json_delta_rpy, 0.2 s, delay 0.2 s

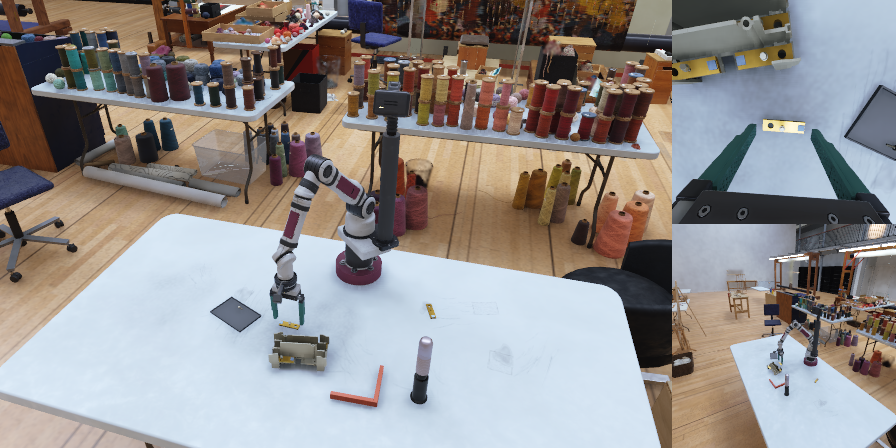R 343 136 35, 0 0 -100, 68 -73 0, 80. Camera 774 1251 1174, -40 -73 -55, -88 48 0

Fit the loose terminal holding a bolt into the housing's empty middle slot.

{"arm": {"position": {"x": 0.3, "y": 1.3, "z": -7.7}, "rotation": {"roll": 0.0, "pitch": 0.0, "yaw": 0.2}}}
